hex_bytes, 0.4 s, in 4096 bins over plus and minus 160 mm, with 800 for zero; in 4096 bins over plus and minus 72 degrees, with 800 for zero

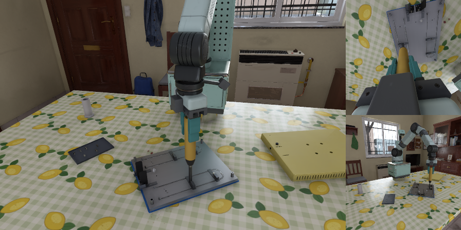R 34 329 518, 1 100 0, -37 0 93, 31. Camera 1282, -2 46 89, 100 4 0

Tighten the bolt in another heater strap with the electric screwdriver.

7FE7F6749800800800FFF
